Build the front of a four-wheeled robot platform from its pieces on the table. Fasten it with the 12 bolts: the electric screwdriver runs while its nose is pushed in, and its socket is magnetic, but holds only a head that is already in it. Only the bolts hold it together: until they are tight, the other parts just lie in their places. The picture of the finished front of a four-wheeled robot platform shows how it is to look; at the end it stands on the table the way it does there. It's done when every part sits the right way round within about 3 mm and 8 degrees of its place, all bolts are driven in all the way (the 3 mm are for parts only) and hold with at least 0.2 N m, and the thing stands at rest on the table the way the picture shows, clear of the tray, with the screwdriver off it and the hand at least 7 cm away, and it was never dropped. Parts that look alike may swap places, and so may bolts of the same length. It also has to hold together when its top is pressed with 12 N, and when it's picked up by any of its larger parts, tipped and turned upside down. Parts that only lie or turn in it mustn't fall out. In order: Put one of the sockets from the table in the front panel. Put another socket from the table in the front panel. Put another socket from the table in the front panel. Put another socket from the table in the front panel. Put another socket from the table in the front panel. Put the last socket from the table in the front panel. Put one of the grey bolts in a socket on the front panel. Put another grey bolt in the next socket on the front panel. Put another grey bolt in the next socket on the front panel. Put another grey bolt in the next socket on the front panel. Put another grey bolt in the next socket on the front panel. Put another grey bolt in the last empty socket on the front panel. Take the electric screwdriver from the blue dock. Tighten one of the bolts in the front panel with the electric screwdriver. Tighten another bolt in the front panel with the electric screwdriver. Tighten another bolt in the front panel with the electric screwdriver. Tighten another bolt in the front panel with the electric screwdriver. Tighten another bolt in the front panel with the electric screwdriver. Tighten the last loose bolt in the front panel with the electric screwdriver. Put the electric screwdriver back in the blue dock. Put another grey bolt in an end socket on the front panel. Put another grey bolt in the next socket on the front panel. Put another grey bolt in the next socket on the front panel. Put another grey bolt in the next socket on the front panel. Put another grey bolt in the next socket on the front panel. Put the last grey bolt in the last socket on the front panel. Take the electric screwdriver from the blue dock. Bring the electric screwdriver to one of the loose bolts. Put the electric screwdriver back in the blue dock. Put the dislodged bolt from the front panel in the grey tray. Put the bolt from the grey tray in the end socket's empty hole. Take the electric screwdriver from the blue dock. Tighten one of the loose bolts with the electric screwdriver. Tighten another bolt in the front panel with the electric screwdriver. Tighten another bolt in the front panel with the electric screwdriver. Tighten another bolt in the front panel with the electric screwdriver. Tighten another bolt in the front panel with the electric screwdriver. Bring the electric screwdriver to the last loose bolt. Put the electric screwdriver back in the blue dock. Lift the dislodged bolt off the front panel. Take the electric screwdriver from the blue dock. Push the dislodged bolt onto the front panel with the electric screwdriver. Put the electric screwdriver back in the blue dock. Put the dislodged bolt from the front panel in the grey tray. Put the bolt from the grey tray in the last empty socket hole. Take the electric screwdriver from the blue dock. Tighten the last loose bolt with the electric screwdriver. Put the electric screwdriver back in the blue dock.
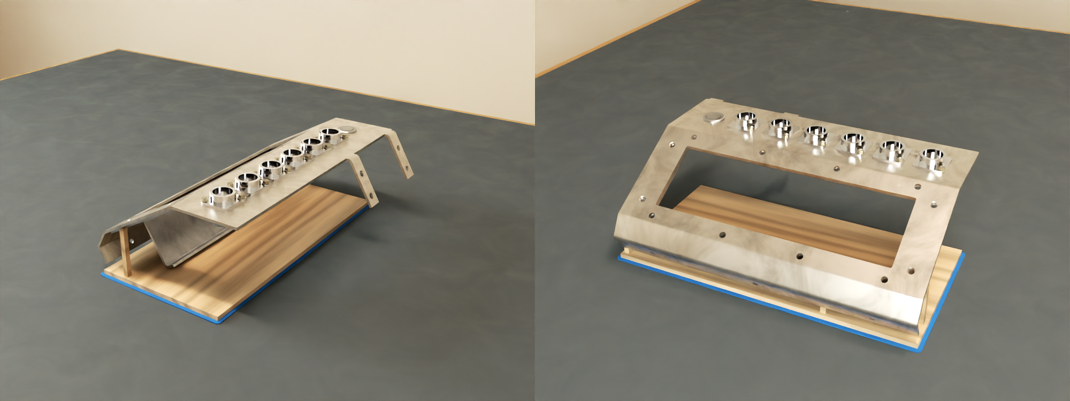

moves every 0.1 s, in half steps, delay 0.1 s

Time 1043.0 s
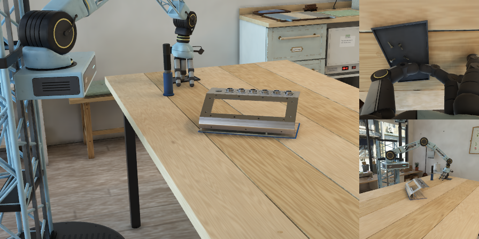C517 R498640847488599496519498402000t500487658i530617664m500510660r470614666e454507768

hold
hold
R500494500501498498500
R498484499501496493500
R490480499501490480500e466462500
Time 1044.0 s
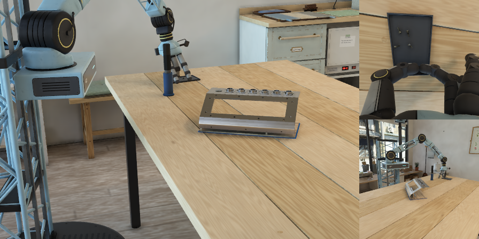C517 R492636846520598498533491406000t500487658i530614665m500510660r470619662e435495771

R484508497
hold
R500504497498500499500
hold
R500500500
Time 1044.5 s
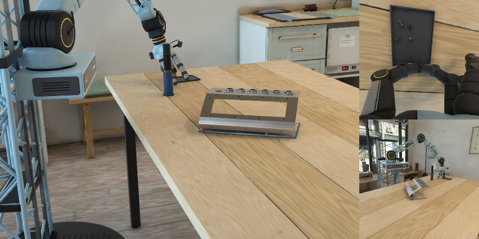C517 R489638845528596499535489407000t500487658i530614665m500510660r470619662e425493773

hold
Rm500497498
hold
hold
hold
R498502499i500498501r500499501
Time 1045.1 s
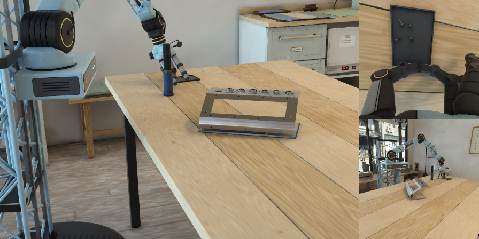C517 R489638845528596499535489407000t500487658i530614665m500510660r470619662e425493773

R496504499i500498502
R496504499i500498502r500498501
R497502497i500498501
R497500497i500498501
R497498497r500496503
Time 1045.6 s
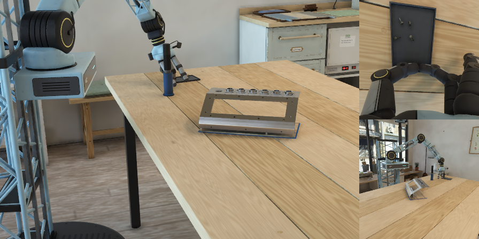C517 R489639845528596499535489407000t500487658i530611668m500510660r470616664e424493774

R497498497r500494504
R495498496
hold
R497498497
R498498496
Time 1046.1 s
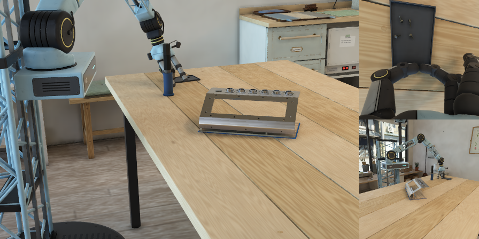C517 R488639845528596499535489407000t500487658i530611667m500510660r470610668e424492773

R498496496
hold
R498498499
hold
R497498497
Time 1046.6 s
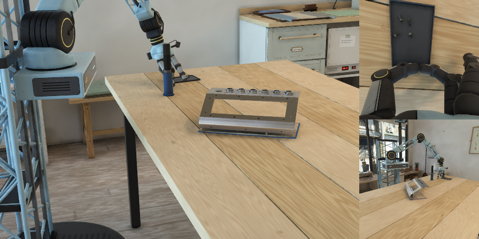C517 R487638844528596499535489407000t500488658i530611667m500509659r470610668e423492773

hold
hold
R501498498
hold
R500494500
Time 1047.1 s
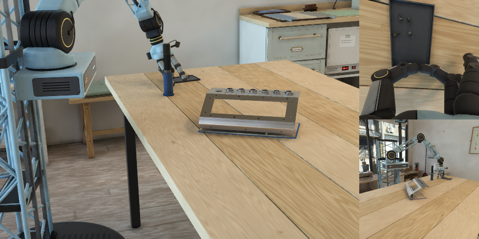C517 R487638844528596499535489407000t500488658i530611667m500509659r470610668e423491773

R500492500
R502486501
R506484502
R513486506
R516490508
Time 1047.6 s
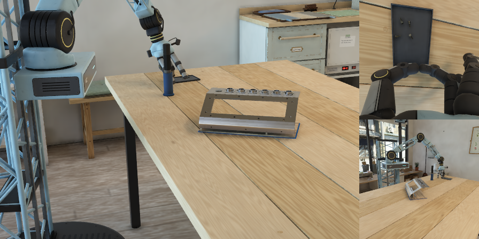C517 R488635844528596499535489407000t500488658i530611667m500509659r470610668e423490772

R515494507
R510496506
hold
hold
hold
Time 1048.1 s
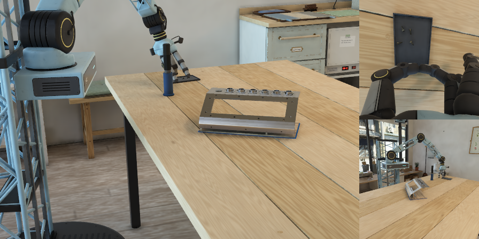C517 R491634846528596499535489407000t500488658i530611667m500509659r470610668e425491772

hold
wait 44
R502498501501500506500
R506498505500500518500
R510502506501502530500
R510510503502502535500
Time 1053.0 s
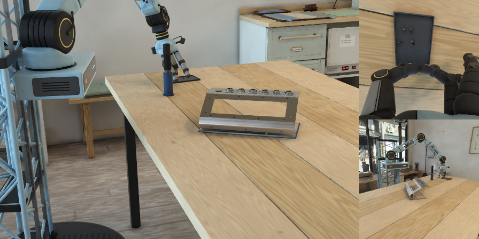C517 R491634847520598499535492407000t500488658i530611667m500509659r470610668e430491771

R506512502501502533500
R503510503502500523500e562522482
R500506503
R500504500502500504500
hold
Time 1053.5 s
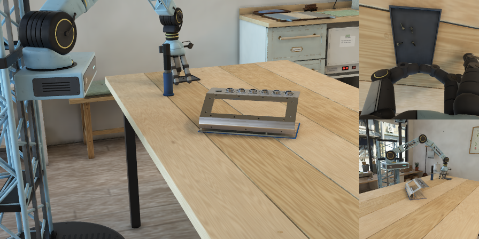C517 R491636848501600499536499407000t500488658i530611667m500509659r470610668e447497767

hold
hold
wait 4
R503500500
R504502501
R504504501
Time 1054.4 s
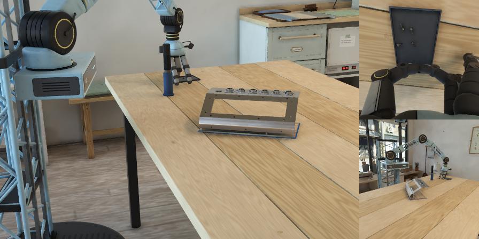C517 R492637848500600500535500406000t500488658i530611667m500509659r470610668e448497766

R504504501
R504504501
R504504501
R504504501
R504504501i500502499m500499499r500503498
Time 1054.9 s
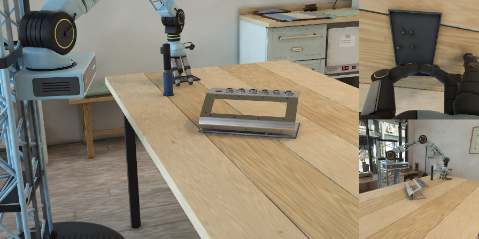C517 R493638848500600500535500406000t500488658i530611667m500509659r470610668e448499767

R503502500t500500499i500508495m500500501r500508494
Rt500499500i500510492m500502501r500511492
Rt500495500i500509493m500505501r500510492
Ri500505496m500505500r500507494
Rr500504496
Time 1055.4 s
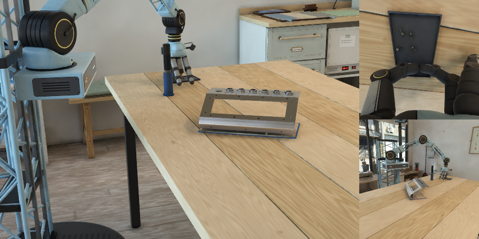C517 R494638848500600500535500406003t500486658i530619662m500512660r470621660e449499767

Ri500504496m500502500r500503498
hold
Ri500504496
R500494500
R498488499
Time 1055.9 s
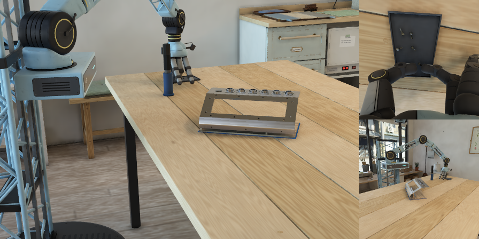C517 R494638848500600500535500406008t500483658i530621661m500514660r470625657e449499767

R495480496
R491476495
R482480493
R476490491
R472496490i500505496
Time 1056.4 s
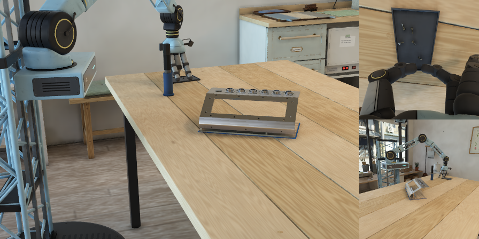C517 R491634847500600500535500406008t500483658i530621660m500514660r470625657e447495766

R472496490
R472496490i500503497
R475498489
R481498492
R488498495
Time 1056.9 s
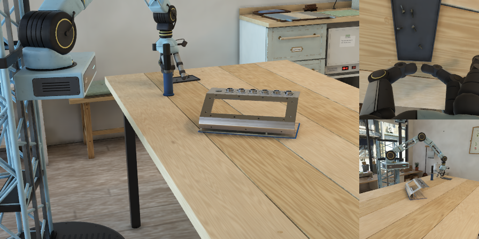C517 R484633844500600500535500406008t500483658i530625657m500514660r470625657e443490765

R494500498
hold
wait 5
R498498499
hold
hold
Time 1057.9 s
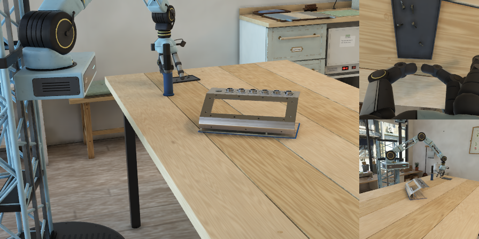C517 R483633844500600500535500406008t500483658i530625657m500514660r470625657e442489764

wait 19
R503498500
R510492506499492502500
R523484514499482502500
R537488521496462505500
R543496526495442509500
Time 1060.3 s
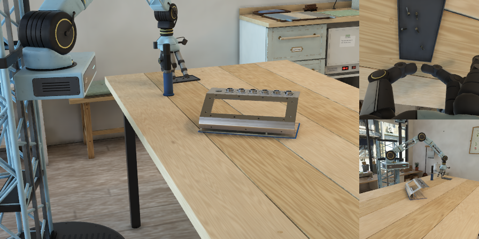C517 R486631846499600499544499410008t500483658i530625657m500514660r470625657e444491764

R548506527494430508500
R545506527494428508500
R544508529492434506500
R548516530492444504500
R536520522496464502500
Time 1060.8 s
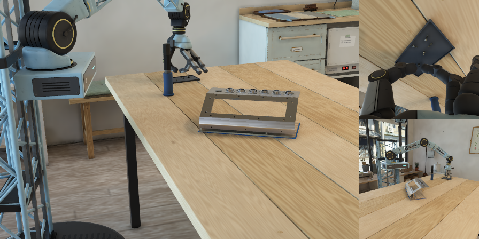C517 R498632853496599489588499453008t500483658i530625657m500515660r470625657e456508767

R519520511
R507510504
R502504501
hold
hold
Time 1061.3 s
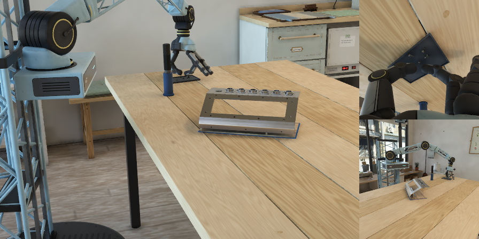C517 R502636856496599488593499463008t500483658i530625657m500515660r470625657e459518770

hold
hold
hold
hold
hold
R500500500
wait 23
R492498494
R477500478500504500500
R466500466500506500500e497450482
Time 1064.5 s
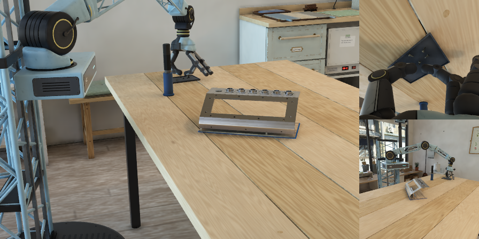C517 R502636855496599488593499463008t500483658i530625657m500515660r470625657e459517770

R467498465500506500500
R475498474500504500500
R487498487
hold
hold
